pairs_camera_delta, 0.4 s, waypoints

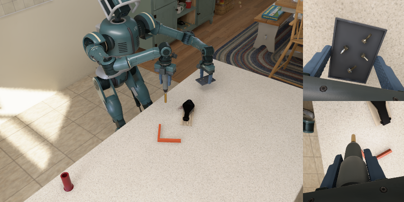R 78 -104 1649, 4 79 61, 90 25 -37, 38. L 365 -149 1977, 3 79 61, -48 -52 70, 78. Base. Camera 1199, -4 -79 -61

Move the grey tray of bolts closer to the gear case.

R: position x=-1 y=-2 z=-1 rotation rx=+0.0 ry=+0.1 rz=-0.1 grip=-10 | L: position x=-1 y=-3 z=-2 rotation rx=+0.0 ry=+0.1 rz=-0.1 grip=-10 | base forward=+2 left=-10 turn_left=+12.1
